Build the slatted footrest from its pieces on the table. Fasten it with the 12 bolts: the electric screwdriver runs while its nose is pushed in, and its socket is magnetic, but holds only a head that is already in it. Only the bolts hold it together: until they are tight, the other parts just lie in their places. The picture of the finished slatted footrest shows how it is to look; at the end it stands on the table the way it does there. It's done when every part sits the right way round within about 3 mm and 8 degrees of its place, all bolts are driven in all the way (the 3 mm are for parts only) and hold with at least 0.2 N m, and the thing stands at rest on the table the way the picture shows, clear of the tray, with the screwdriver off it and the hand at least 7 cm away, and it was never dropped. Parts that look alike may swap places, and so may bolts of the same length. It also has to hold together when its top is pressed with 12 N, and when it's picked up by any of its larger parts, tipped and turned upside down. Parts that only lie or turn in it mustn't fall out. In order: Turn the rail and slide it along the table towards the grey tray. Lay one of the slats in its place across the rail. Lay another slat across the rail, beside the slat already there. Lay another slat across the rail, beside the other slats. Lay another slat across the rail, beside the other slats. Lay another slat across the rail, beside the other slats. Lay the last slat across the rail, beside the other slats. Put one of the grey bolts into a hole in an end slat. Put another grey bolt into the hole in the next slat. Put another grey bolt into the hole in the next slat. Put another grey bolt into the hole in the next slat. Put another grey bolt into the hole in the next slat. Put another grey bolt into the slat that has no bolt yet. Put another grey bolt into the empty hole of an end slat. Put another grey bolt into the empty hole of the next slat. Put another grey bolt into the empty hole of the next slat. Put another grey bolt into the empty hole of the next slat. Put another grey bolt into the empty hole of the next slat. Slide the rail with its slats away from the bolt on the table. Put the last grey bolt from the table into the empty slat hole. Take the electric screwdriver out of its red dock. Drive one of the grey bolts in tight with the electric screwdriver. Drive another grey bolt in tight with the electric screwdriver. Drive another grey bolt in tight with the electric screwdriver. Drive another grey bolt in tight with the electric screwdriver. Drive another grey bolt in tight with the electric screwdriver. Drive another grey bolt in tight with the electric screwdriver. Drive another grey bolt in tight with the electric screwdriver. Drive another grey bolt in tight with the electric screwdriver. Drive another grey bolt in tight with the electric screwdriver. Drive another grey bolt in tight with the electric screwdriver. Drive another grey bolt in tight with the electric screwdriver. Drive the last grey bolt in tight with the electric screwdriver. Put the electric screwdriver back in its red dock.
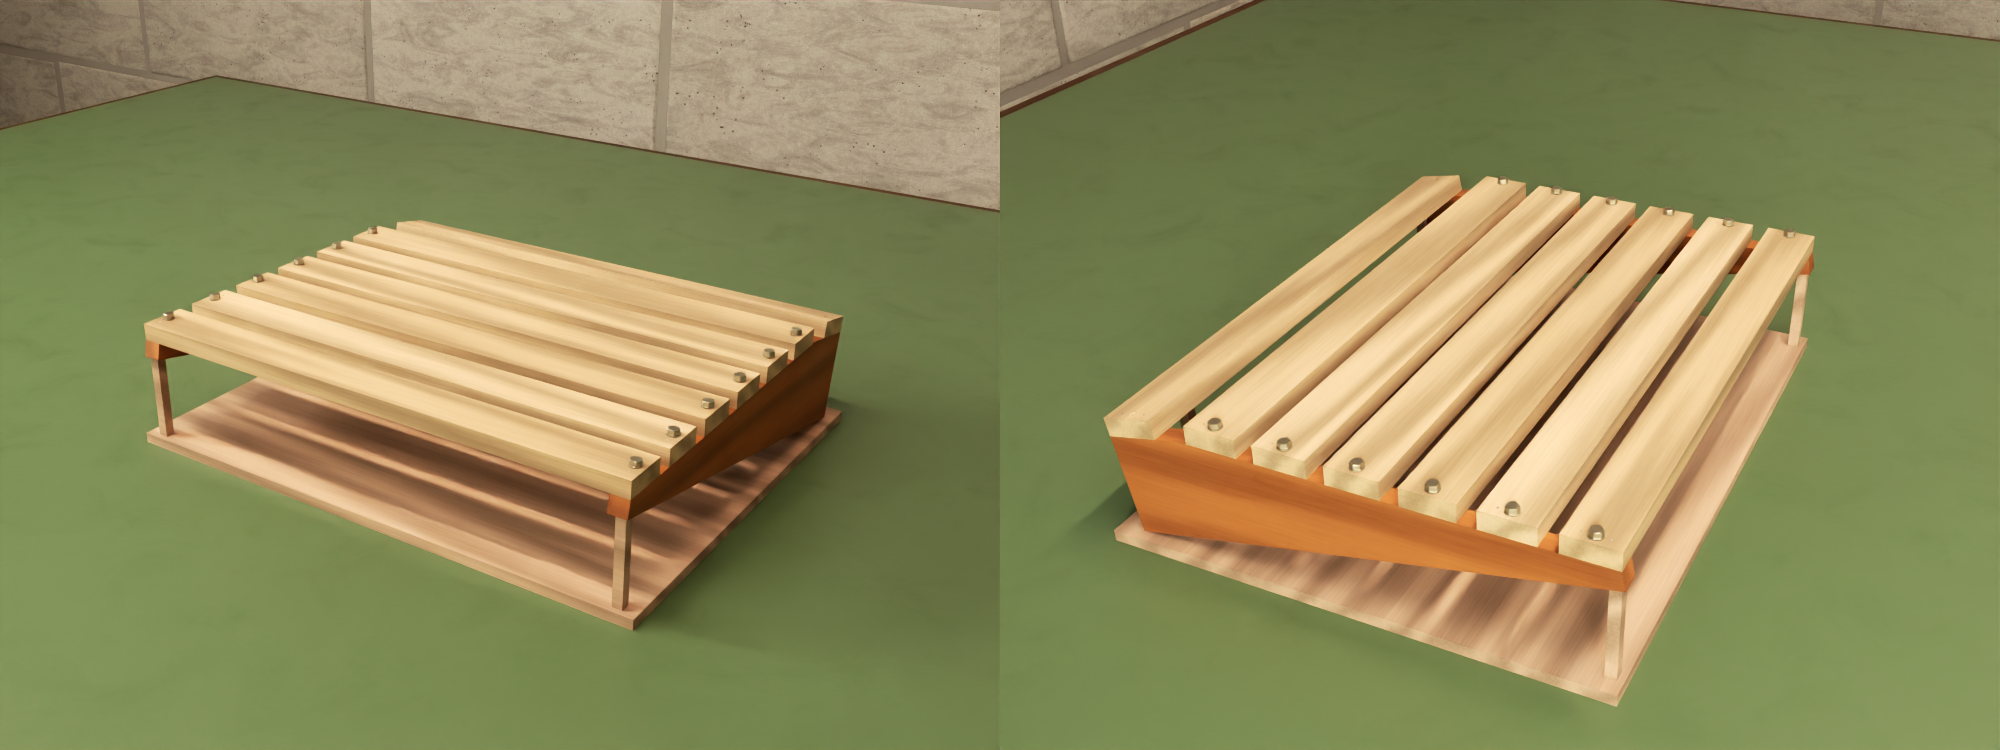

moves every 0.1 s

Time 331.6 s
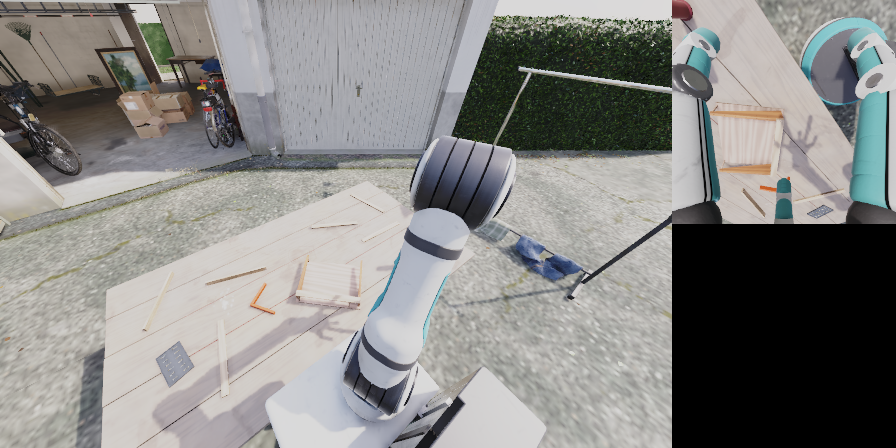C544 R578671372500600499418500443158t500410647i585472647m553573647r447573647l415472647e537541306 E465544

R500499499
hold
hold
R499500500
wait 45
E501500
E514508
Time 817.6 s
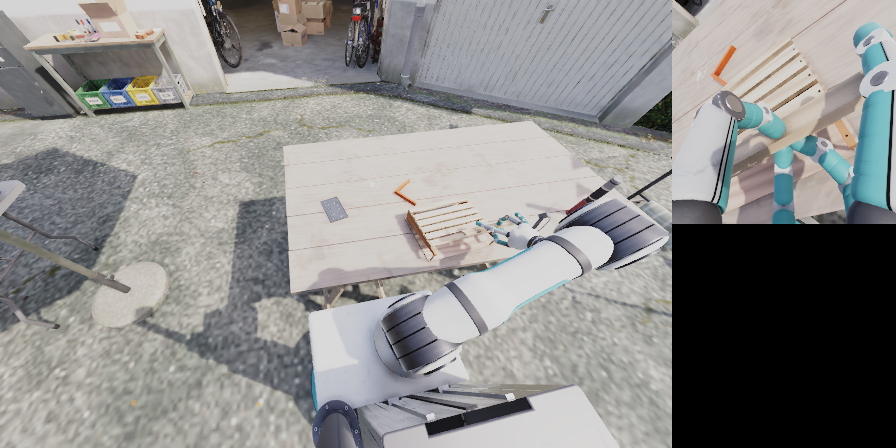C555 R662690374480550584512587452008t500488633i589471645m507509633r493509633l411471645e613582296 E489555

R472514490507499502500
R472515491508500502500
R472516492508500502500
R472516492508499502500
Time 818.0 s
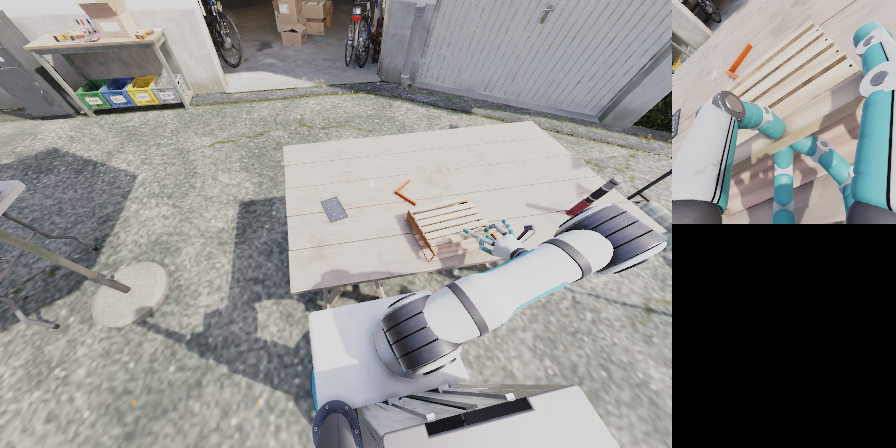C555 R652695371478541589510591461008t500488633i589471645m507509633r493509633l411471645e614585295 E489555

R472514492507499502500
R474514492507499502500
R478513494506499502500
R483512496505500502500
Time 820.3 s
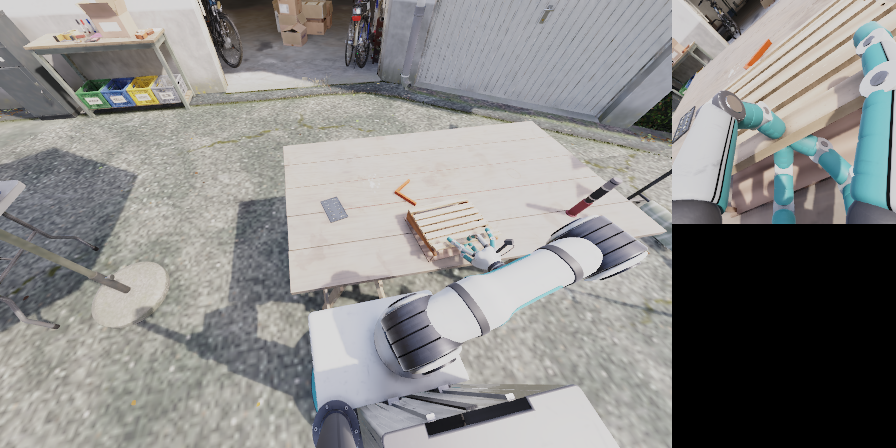C555 R638705368476527593506596474008t500488633i589471645m508509633r493509633l411471645e617593296 E489555

R500504499
R500503499
hold
R499501500
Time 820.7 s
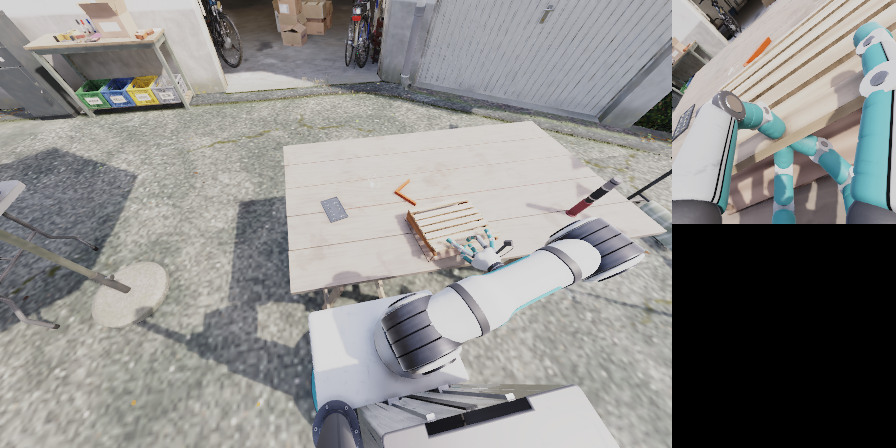C555 R638706368475527593507596474008t500488633i589471645m508509633r493509633l411471645e618594296 E489555

R499501500
R499501500
hold
R499500499
hold
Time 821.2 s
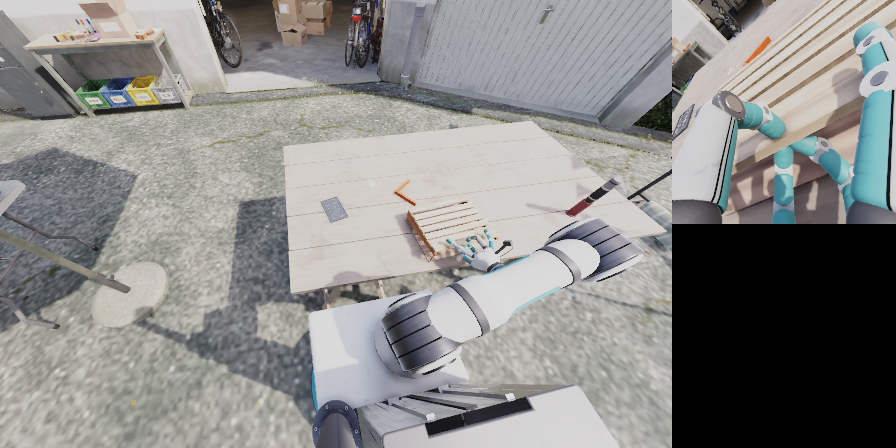C555 R638707368475527593507596474008t500488633i589471645m508509633r493509633l411471645e618595296 E489555

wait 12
Rt500509493m498493495r502494496
Rt500504497m500497498r501498498
Rt500499500m501500500r500501500
Rm501501500
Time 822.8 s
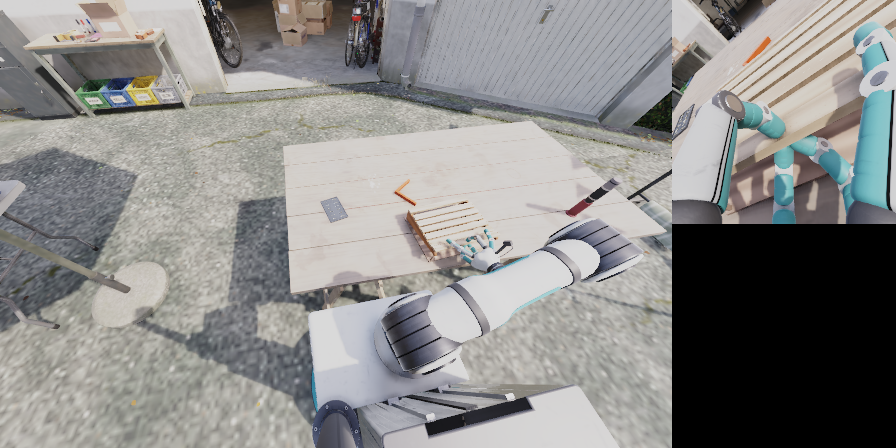C555 R638707368475527593507596474008t500487633i589471645m508509633r493510633l411471645e618595296 E489555

Rt500499500r499501500
Rt500499500m501501500r499501500
Rt500497500m502502500r498502500
Rt500493500i507498497m504505500r496505500l493498497
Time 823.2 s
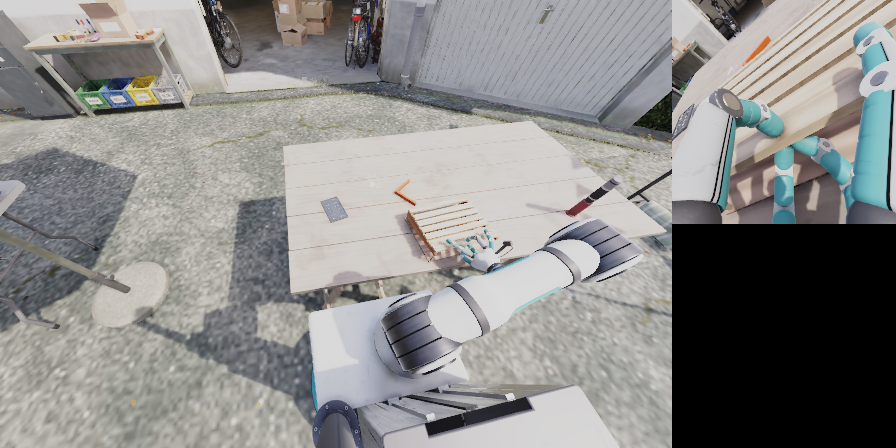C555 R638707368475527593507596474012t500485633i589471645m509511633r492511633l411471645e618595296 E489555

Rt500491500i515495492m504507500r495507500l487496492
Rt500494500i516495490l486496491
Rt500498500i514495489l488496492
Ri508497493l489497492
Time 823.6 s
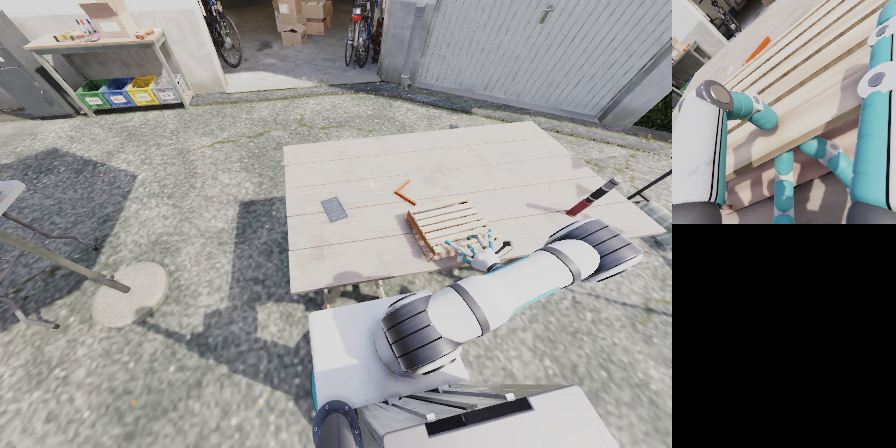C555 R638707368475527593507596474028t500477633i604466637m513517633r487517633l396466637e618595296 E489555

Ri509497492m501501500l492497493
R500499499t500498500m501502500r499502500l495498495
R500498497t500499500m501501500r499501500
R501497491t500498500m501502500r498502500l498499498
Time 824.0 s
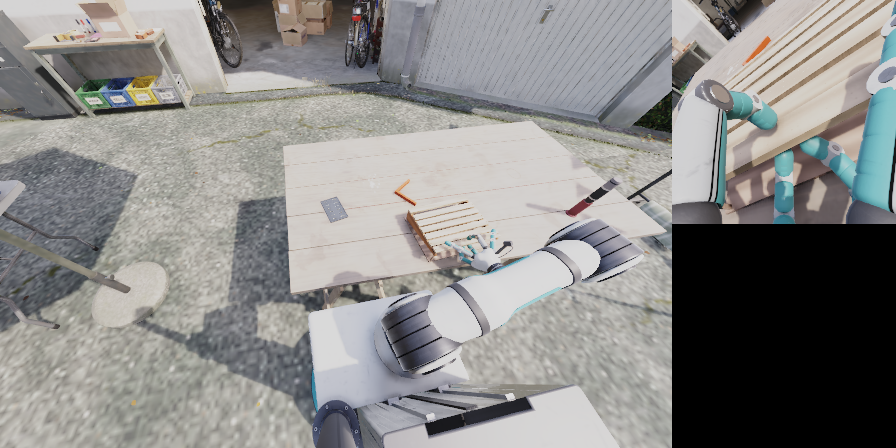C555 R638707367475527593507596474031t500477633i611464631m514519633r487519633l391464633e618595295 E489555

R503495486m501501500r499501500
R503493486499500499500t500496500m502503500r498503500
R502490490496500499500m502503500r498503500l496499496
R500484491492500498500
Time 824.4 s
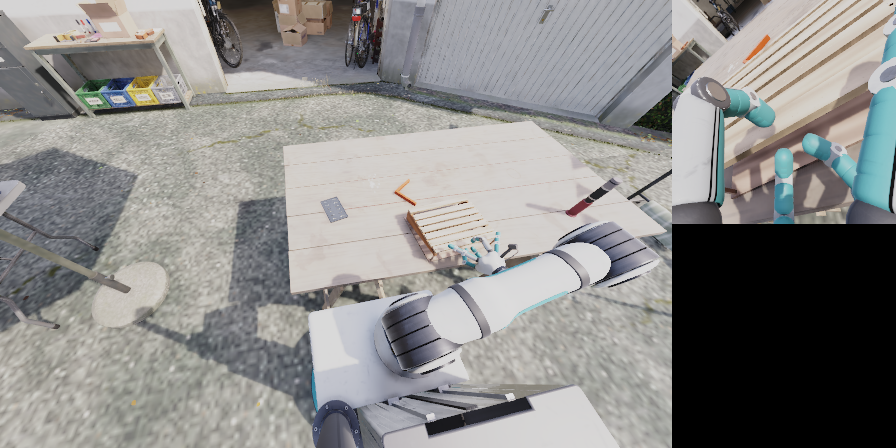C555 R639704362476530592507595471037t500473633i611464630m515521633r485521633l391464633e618591292 E489555

R501477491487500496500t500500499m500501500r500501500
R501472493482500495500t500497500m502503500r498503500
R499469497477500494500t500496500
R500469503473500493500
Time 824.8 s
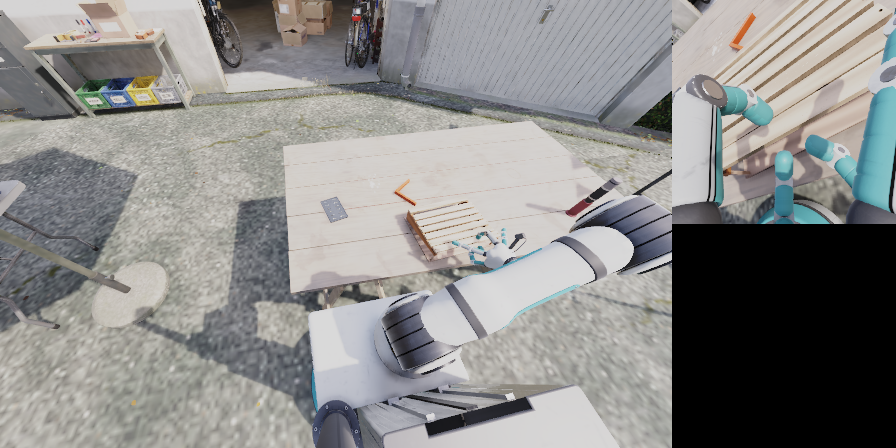C555 R639694359479553582513585449043t500471633i612464630m517524633r483524633l391464633e608571291 E489555

R502471510471500492500
R508478518472500493500
R513486523474500493500
R518491526476499493500
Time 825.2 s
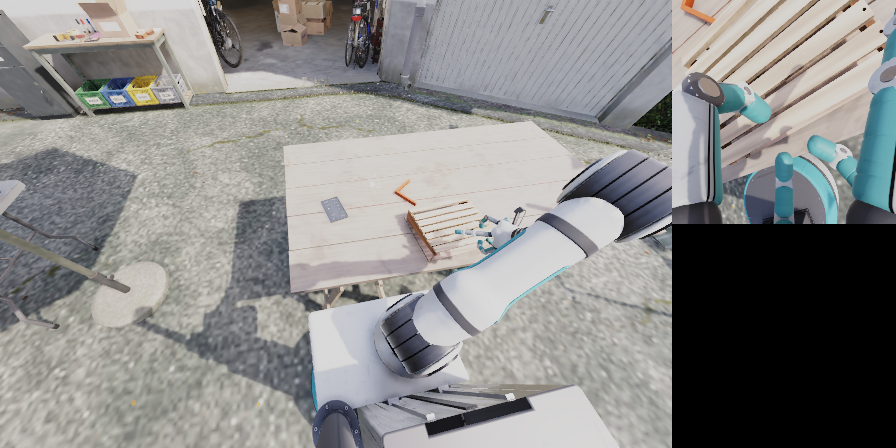C555 R643686365486583554520556420046t500469633i612464630m518525633r482525633l391464633e594558297 E489555

R520495528477500494500
R521498529477500494500
R522499530476500493500
R523498530476500493500
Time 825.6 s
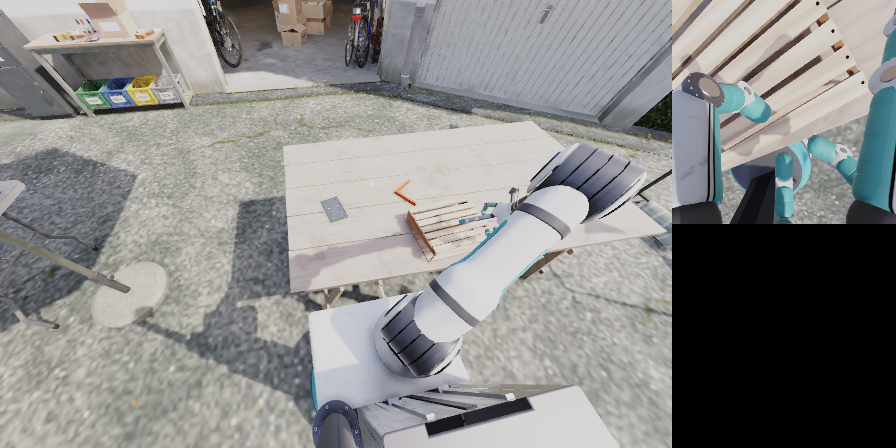C555 R651686374492596527524528407046t500469633i612464630m518525633r482525633l391464633e593565310 E489555

R520498524480501494500
R514498516485501495500
R507498508491500497500
R502498502497500498500
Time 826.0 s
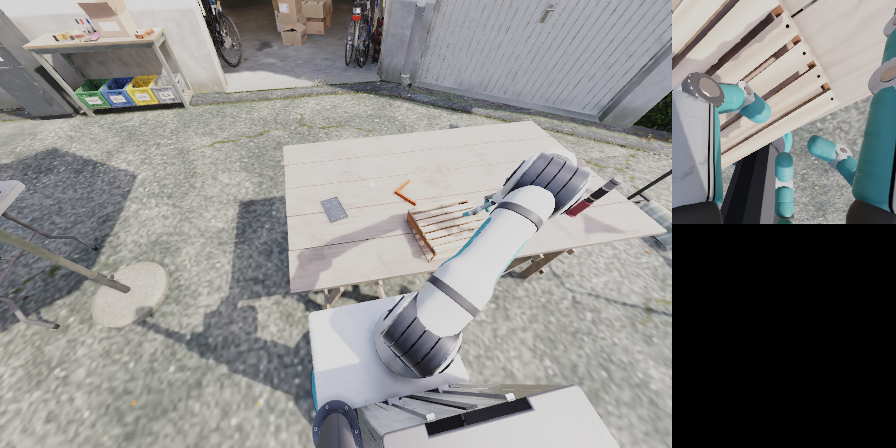C555 R660685383499600501525501403046t500469633i612464630m518525633r482525633l391464633e594577319 E489555

hold
hold
R499499499500500500500
hold
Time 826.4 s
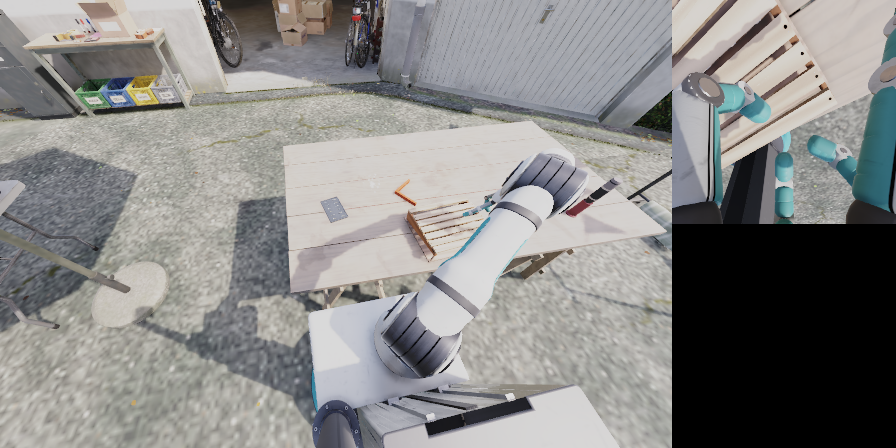C555 R660685383500600500524499403046t500469633i612464630m518525633r482525633l391464633e594577320 E489555

hold
R499498499
hold
hold
R499499499
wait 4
Rt500499500m500499500r500499500
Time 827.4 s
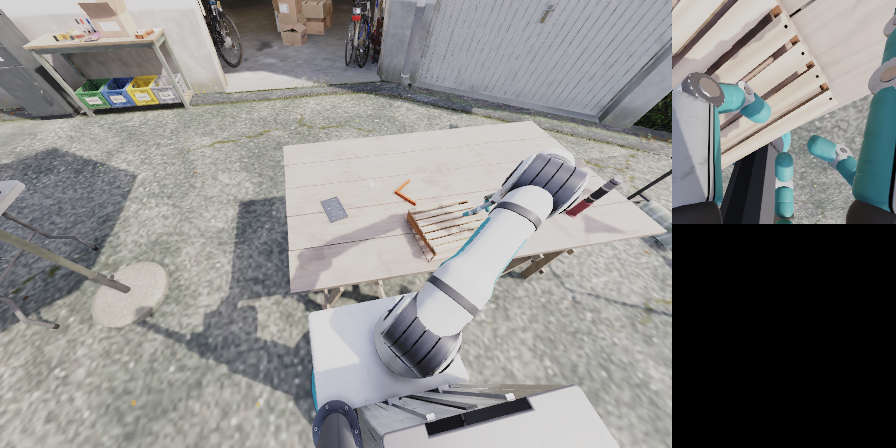C555 R660685383500600499524499403046t500469633i612464630m518525633r482525633l391464633e594577320 E489555

R500502497500500501500t500502500r501499500
R502508494500500502500t500501500i501500499m498498499r501498499l497499497
R504516489499500503500t500504498i498501502m497496498r503497498l499500499
R507525483499500504500t500504497i495502505m496495497r503496497l503501502
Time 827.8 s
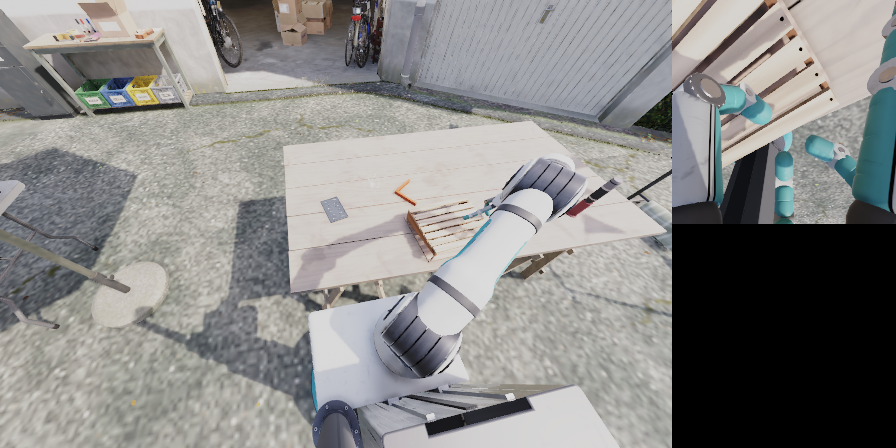C555 R661690380497600498525499403040t500471632i610464632m516522632r484522632l392465634e596579320 E489555

R508530479499500505500i493502506l505502504
R508531480499500505500t500499501i503499497m502502501r499502501l493498493
R505527485499500504500
R502522490t500498502i504499496
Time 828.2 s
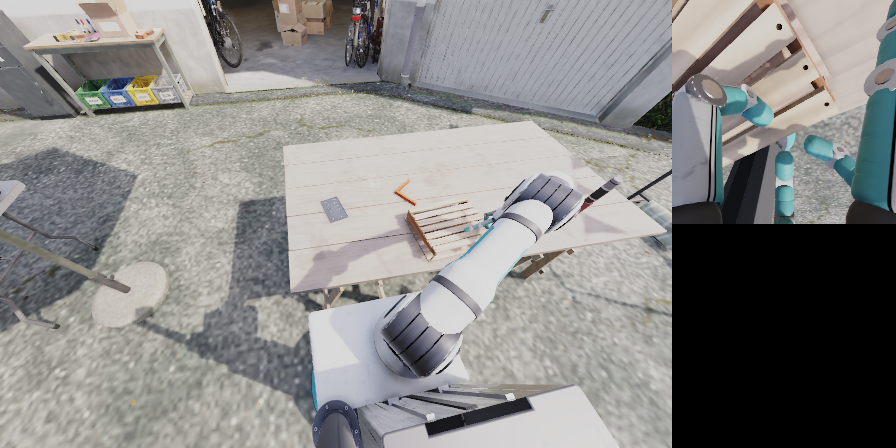C555 R664703373490599497524500403040t500471632i609465633m516522632r484523632l392465634e602588319 E489555

R501515495i504499496r499501501
R500508497l494498494
R499503498i502499498l496499496
hold
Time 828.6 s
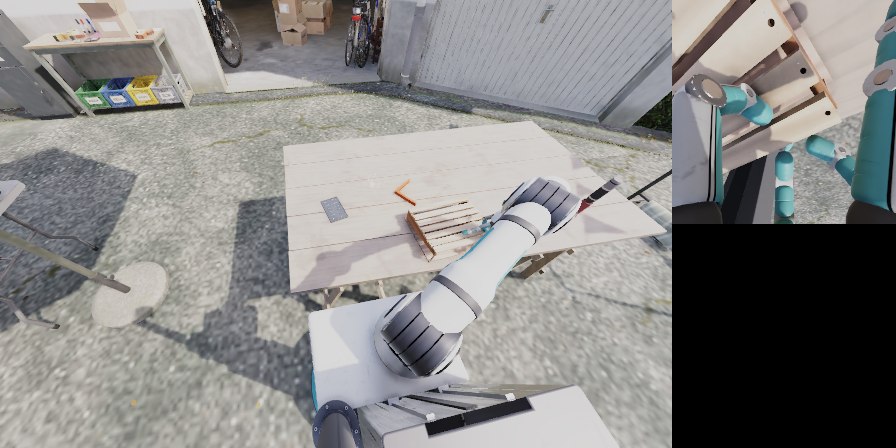C555 R664707372490599497525500403042t500471632i608465634m517523632r483523632l390465632e603591319 E489555

Ri502499498l496499496
Ri505498495l496499496
hold
R500499499
R500500499i503499498
R500502499
R499502499i503499497
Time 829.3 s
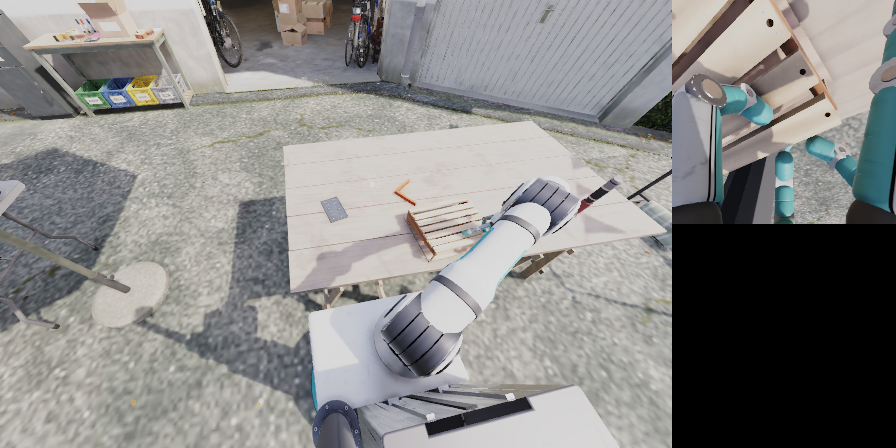C555 R664707372490599497525499403042t500471632i610464631m517523632r483523632l390465632e603592319 E489555

hold
hold
Rt500502500i501500499m499499500r501498500l497499497
Rt500505500m497496500r503496500
Rt500509500m495493500r505493500
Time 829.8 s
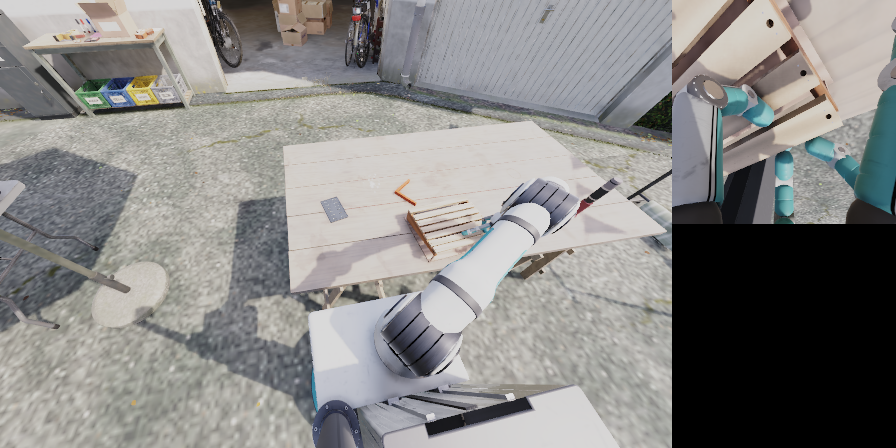C555 R664708372490599497525500403038t500473632i613463629m516522632r484522632l390465632e603592319 E489555

Rt500510501m493491500r506491500
Rt500510501m493491500r507491500
Rt500498500m500500499r500499499
Rt500500496i497501503m500498496r500498495l499499499
